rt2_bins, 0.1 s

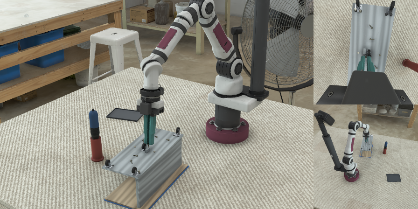R 439 -44 153, 17 5 -98, 17 -98 -2, 6. Camera 1475 824 887, -71 -57 -41, -61 79 -3

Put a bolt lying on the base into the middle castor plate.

0 128 128 127 128 128 128 243
